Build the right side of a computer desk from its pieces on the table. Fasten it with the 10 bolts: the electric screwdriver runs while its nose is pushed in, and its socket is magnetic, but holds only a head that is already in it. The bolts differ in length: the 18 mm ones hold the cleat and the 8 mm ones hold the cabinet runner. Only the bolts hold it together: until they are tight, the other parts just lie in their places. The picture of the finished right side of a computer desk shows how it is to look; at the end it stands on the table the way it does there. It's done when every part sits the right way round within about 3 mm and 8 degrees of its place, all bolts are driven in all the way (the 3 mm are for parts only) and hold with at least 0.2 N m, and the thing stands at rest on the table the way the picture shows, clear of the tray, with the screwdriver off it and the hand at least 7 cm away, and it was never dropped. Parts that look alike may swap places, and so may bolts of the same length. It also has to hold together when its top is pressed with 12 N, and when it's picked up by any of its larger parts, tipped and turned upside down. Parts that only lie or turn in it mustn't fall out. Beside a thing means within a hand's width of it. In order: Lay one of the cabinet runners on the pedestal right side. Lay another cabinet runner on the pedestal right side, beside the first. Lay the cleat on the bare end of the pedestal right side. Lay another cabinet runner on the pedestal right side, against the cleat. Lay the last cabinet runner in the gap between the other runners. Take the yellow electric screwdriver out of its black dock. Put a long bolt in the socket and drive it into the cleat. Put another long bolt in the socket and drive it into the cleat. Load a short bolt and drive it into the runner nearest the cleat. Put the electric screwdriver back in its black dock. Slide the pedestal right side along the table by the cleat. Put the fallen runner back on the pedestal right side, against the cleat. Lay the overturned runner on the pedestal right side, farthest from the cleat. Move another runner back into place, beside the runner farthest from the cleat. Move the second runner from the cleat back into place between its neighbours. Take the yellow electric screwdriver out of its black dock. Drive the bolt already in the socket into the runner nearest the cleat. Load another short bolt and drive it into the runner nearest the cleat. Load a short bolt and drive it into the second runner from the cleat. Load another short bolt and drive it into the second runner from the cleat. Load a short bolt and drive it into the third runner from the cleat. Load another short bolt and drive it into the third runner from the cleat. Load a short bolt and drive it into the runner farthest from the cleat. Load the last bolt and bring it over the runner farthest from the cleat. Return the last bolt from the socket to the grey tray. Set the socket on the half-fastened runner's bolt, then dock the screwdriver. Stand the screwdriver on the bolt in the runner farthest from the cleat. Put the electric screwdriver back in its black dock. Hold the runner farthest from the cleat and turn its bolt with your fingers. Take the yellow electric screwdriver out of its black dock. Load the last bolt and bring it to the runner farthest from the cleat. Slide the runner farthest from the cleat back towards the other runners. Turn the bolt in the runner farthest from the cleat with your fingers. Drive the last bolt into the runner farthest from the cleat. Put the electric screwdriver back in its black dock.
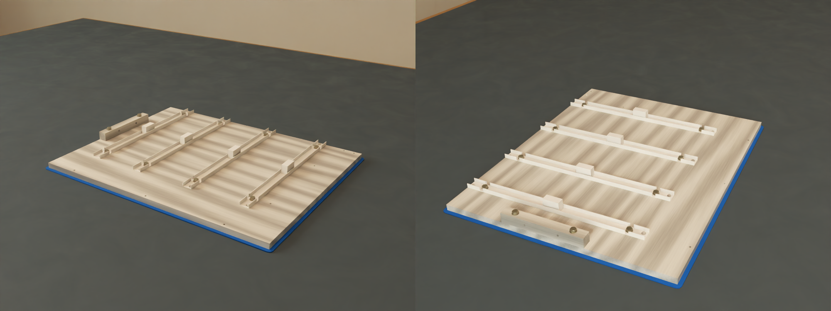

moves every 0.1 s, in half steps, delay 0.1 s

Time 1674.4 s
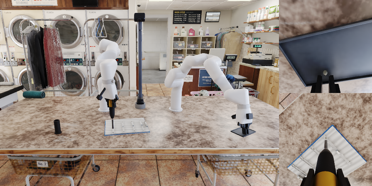C516 R453604546508599509418501558036e443521646 L680651541508596473596500529010e610538617

L500504500
hold
L500502500
L500502500500500500490
hold
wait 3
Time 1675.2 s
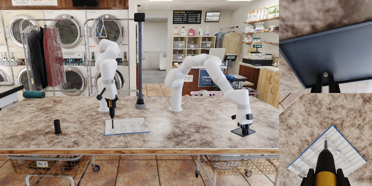C516 R453604546508599509418501558036e443521646 L680651541508596474596500529010e611538616

hold
hold
hold
hold
hold
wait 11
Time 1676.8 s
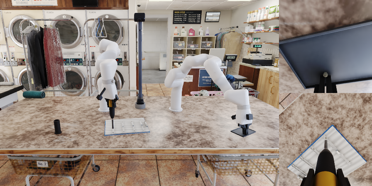C516 R453604546508599509418501558036e443521646 L680651541508596474596500529002e611538616

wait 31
R508494500500498498500 L500492502
R526488504502490490500 L498474501500502500500
R544480507506484485500 L489460501499512498500
R556476508507480481500 L475464502501526496500
R565476510508478477500e509506488 L456480510503540495500
R569478513508476475500 L439484512504552493500
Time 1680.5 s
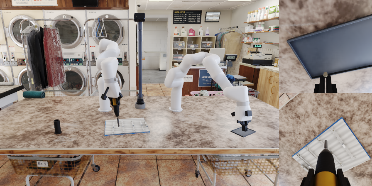C516 R462601548516598514413508549036e443521644 L677645541507596473598498520002e608534620

R569478513506476475500 L434482514502562492500
R567480513505478472500 L428486515502566492500
R565482512505478472500 L430486515502564492500
R565486512505478472500 L429486513502566492500
R567486513503478472500 L431486513500566492500
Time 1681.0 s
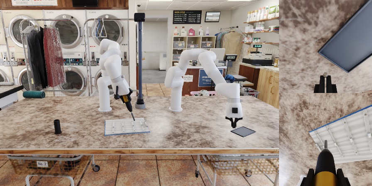C516 R480596551535590525408527530036e444523640 L659641545500596473593490464002e604526629

R567488513501480471500 L430488515498566491500
R565488512501482471500 L430486515496566491500
R559492511500484475500e514512487 L432488516496566493500
R548494508500486477500 L428490515496566493500
R536498505500490484500 L430490515494564492500
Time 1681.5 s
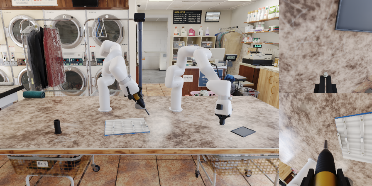C516 R499593555552578535415551512036e447526636 L638637550491596474547481414002e598520639

R526504504501494490500 L428490515492566492500
R519512507 L430492515492564492500
R513514507500500498500 L428492515492564492500
R505508503 L428492515490564491500
L430492515489564493500
